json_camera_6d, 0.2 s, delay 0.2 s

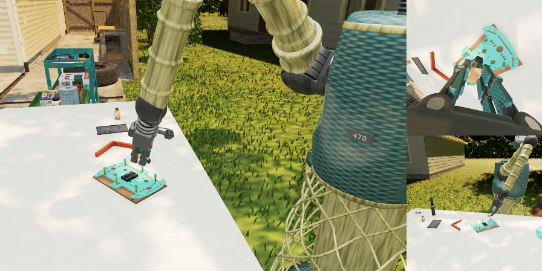R -206 66 1017, -27 63 73, -21 70 -68, 25. Base. Camera 599, 3 -92 -40
{"arm": {"position": [-0.206, 0.066, 1.017], "rotation": [0.939, 0.339, 0.060, -0.209, 0.701, -0.682], "gripper": 0.025}, "base": [0.000, 0.000, 0.000]}

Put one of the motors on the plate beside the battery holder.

{"arm": {"position": [-0.232, 0.053, 1.060], "rotation": [0.858, 0.490, -0.156, -0.431, 0.519, -0.738], "gripper": 0.014}, "base": [0.000, 0.000, 0.000]}
